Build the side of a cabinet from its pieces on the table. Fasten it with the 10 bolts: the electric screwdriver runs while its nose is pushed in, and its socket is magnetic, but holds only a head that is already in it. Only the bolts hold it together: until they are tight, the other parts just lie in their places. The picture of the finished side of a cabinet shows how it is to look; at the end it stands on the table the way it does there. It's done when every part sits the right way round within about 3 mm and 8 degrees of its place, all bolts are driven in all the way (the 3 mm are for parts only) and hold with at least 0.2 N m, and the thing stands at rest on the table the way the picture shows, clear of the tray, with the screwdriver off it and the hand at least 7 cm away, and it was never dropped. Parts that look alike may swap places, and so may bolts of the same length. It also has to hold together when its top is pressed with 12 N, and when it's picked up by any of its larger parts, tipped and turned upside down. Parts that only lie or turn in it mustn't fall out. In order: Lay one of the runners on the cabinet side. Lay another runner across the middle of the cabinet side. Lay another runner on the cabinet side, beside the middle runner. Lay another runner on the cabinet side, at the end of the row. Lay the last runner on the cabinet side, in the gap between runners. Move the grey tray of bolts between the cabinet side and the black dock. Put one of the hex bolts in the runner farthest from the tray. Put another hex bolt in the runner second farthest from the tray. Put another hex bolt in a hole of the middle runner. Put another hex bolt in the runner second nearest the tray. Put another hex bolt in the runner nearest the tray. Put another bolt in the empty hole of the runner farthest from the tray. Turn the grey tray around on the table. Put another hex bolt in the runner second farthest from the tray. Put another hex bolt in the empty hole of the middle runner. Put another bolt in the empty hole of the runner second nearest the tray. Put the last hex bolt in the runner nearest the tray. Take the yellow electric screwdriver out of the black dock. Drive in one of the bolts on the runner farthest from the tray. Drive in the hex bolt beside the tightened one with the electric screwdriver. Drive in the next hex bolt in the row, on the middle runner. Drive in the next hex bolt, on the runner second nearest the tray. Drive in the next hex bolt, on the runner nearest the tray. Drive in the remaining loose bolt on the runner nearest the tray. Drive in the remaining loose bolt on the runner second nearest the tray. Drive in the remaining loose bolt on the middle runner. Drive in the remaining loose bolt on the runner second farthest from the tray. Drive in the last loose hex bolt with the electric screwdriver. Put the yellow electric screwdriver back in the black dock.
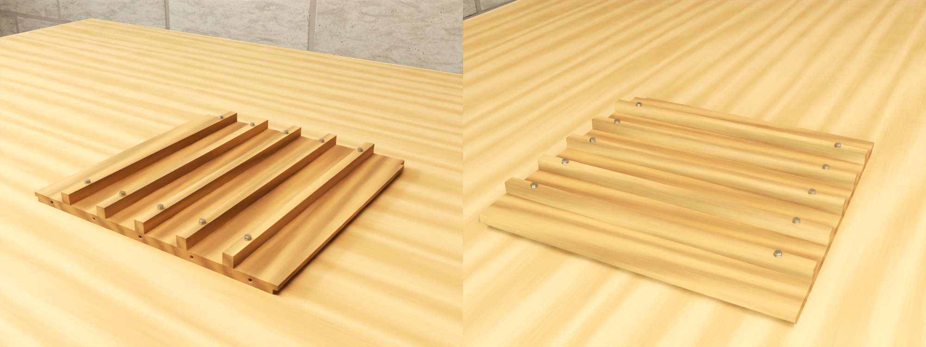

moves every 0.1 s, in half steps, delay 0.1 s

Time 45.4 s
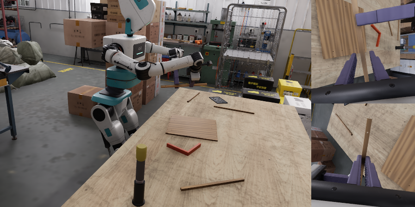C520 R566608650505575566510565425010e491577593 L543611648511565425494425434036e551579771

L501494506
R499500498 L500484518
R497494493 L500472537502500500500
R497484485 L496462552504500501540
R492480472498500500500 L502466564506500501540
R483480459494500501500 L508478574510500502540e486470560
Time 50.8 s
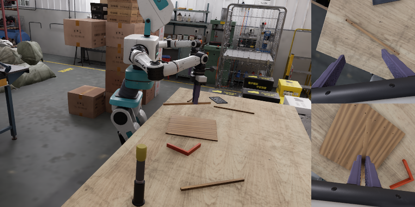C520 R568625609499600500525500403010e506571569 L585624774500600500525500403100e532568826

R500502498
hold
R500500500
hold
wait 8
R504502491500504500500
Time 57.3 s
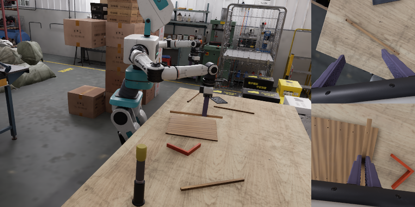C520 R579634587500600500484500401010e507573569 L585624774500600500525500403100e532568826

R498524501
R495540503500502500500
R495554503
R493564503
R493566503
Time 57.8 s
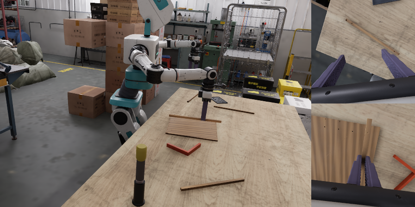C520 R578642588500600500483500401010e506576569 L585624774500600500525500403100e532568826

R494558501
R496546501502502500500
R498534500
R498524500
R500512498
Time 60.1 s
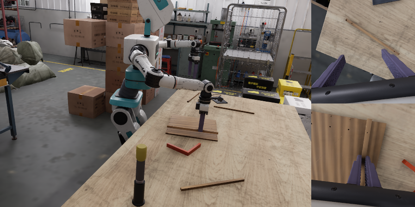C520 R577659588500600501482501402010e505580569 L585624774500600500525500403100e532568826

R499516504
R500514502
R500508502
hold
hold
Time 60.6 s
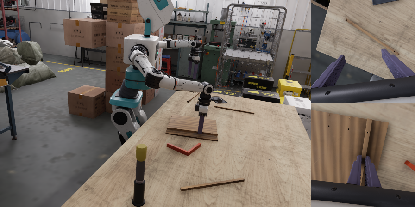C520 R577662588500600500482500402010e505581570 L585624774500600500525500403100e532568826

hold
hold
hold
hold
hold
hold
hold
hold
hold
hold
hold
hold
hold
R500502498
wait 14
R500502500
R500504500
R500506500
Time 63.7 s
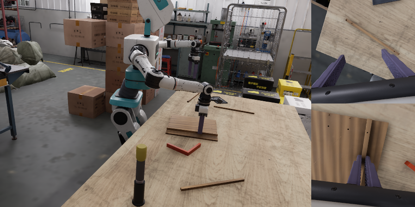C520 R577662588500600500482500402010e505581570 L585624774500600500525500403100e532568826

hold
R502506500
R502506500499500498500
R500500500500500500500
R500500500500500500500
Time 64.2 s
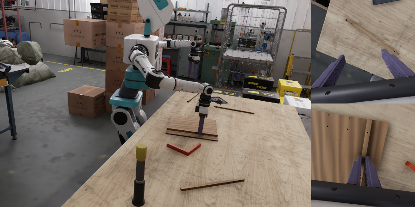C520 R577663588499600500482499402010e506582570 L585624774500600500525500403100e532568826

hold
hold
hold
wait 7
R500500500500500498528
hold
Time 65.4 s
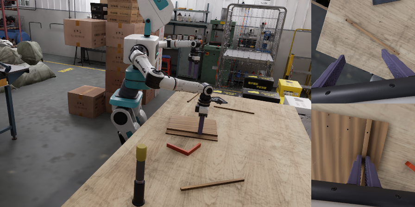C520 R577663588500600500482500402010e506582570 L585624774500600500525500403100e532568826

hold
hold
hold
hold
R500498500
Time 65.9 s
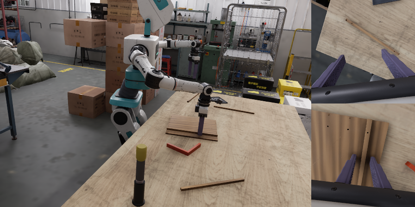C520 R577663588500600500482500402038e505582570 L585624774500600500525500403100e532568826

R500490500
R500476498
R502458499
R504442501
R504426501
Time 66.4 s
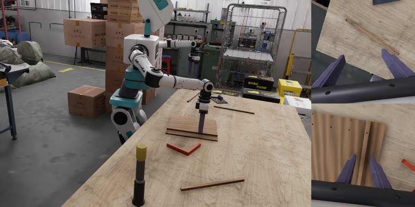C520 R577656588501600500482500402038e505580569 L585624774500600500525500403100e532568826

R506414499
R509414498
R506424499
R504440499
R504458501
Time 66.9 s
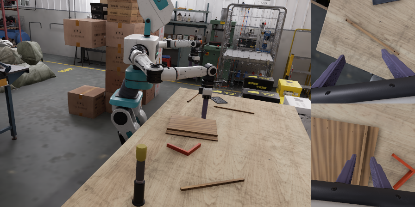C520 R579634588501600500482500402038e506574569 L585624774500600500525500403100e532568826

R502480500
hold
hold
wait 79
L500500500500500500460
L492506498500494500460
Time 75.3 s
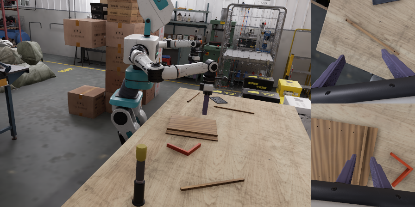C520 R579630588500600500482500402038e507573569 L585624774500600500525500403100e532568826

L484514498500488500460
L476520497500480500500
L468526495500474500460
L463532493500470500461
L458534494500466500500
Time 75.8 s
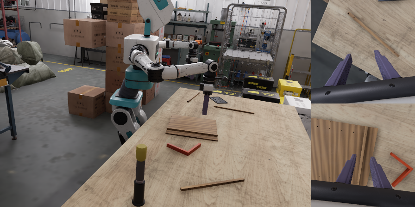C520 R579630588500600500482500402038e507573569 L580629773500600500539500408060e529569828

L456536494500466500500
L455538492500466500500
L457538492498466501500
L456536494498466501500
L456534494500466500500
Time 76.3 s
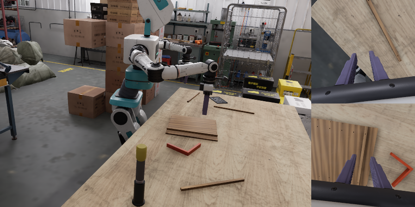C520 R579630588500600500482500402038e507573569 L569638771500600500564500423034e523571831

L455534492500466500500
L457532492500468500500
L463528493500470500500
L470522495500476500500
L480516497500484500500
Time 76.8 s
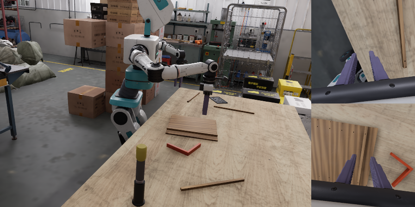C520 R579630588500600500482500402038e507573569 L556648769501600500586500449034e518572833

L488510497500492502500
L496504499
hold
hold
hold
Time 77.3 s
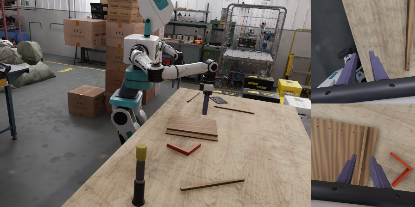C520 R579630588500600500482500402038e507573569 L553650769500600500590500456034e517573833

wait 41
L500500500500500500505
L509500498503500497500
L524502495507500496500
L540504489514500493500
L555506484521500490497e575520460
L568506483525500487500
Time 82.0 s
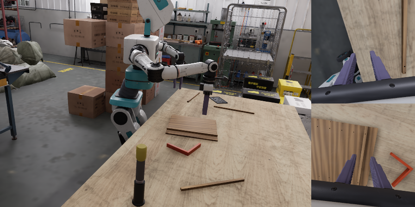C520 R579630588500600500482500402038e507573569 L558651768503600506590500456039e523575830

L576504483528500486500
L576504481528500484500
L577504479528502484500e576516427
L572506482528502486500
L567506485526500485500
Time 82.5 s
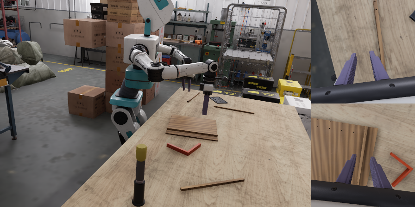C520 R579631588500600500482500402038e507573569 L578652762515594531590500456036e546581813

L554510488521500488500
L539518491516502491500
L524522493510502494500
L511522496
L502516500500500498500
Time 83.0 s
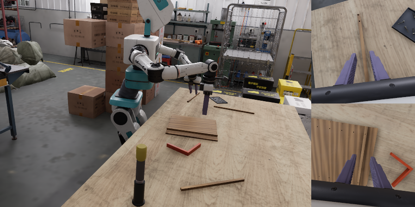C520 R579630588500600500482500402038e507573569 L591656759523585547590500455036e555585798

hold
hold
hold
hold
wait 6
L500502500
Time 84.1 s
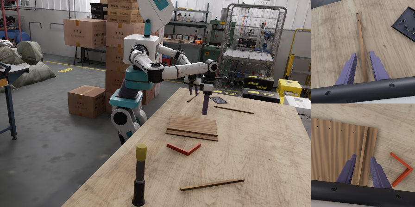C520 R579630588500600500482500402038e507573569 L591658759524585547590500455036e555586798

L500506500
L498510500
L498512501
L498510501
L500508502
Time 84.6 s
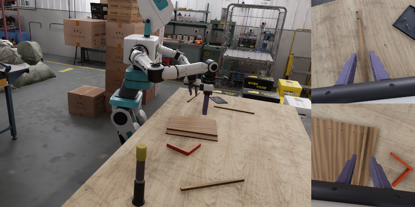C520 R579630588500600500482500402038e507573569 L591660759524585547590500455036e555587798

L500508500
L500510500
L500510500
L500510500
L500508500
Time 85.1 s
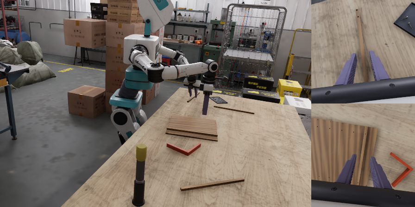C520 R579630588500600500482500402038e507573569 L591662760524585547590500455036e555588798

hold
L500502500
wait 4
L500500500500500500464
hold
hold
hold
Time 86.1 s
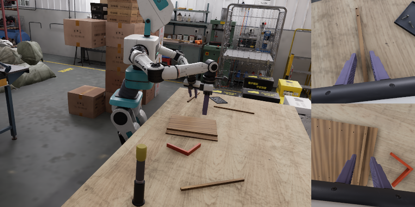C520 R579630588500600500482500402038e507573569 L591663759524585547590500455036e555588798

hold
hold
hold
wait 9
R501500502501500502505 L500494500
R505498513505502503500 L500478500e503484505
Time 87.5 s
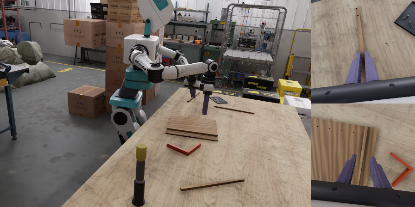C520 R579630588500600500482500402038e507573569 L591663759524585547590500455010e555588798

R508496528511506507500 L502460500
R512492544516510510497 L500442498498500500500
R516488555522512513500 L501432494494500501500
R518488564525514516500 L501434486485498501500
R519490570527516516500 L501442476479498501500e496470519
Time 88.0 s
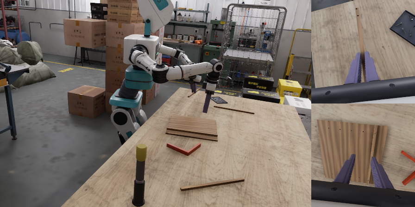C520 R582629597493599512475510404042e514574572 L591651759524586545589498455010e555583800

R520490572527516516500e545502529 L506456466473498500500
R519486570527514516500 L509464459467496499500
R519486570529514517500 L509468459463496500500
R519490570529516517500 L507468459463498500500
R521488569527516516500 L507466459463498500500
